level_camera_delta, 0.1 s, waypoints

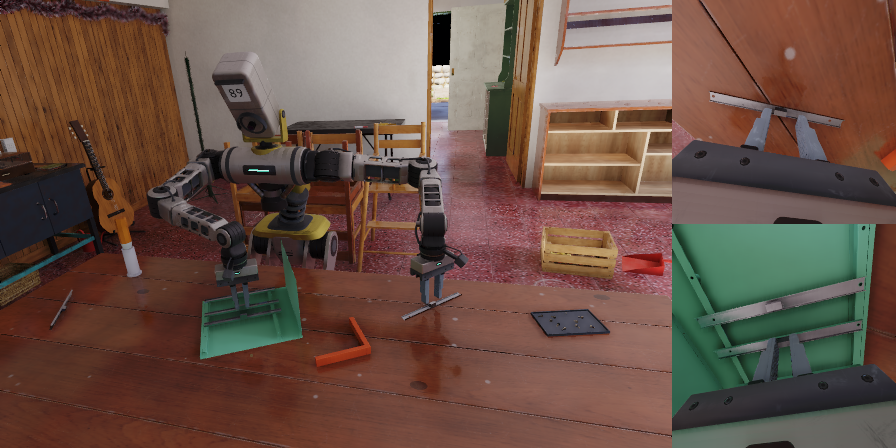R -305 630 1031, 0 100 -1, -97 0 -26, 17. L 219 620 999, 0 100 0, -86 0 -52, 35. Base. Camera 1417, -2 37 93, 100 6 0

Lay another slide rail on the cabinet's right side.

R500500500500501500483 L503515503500500500500 B500500500
